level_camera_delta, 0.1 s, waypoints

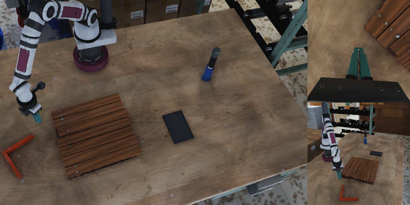R -390 1159 607, 1 100 0, 84 -1 -54, 3. Camera 1210, 7 85 52, 100 -8 0

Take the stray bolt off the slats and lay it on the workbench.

R471529513500518501501
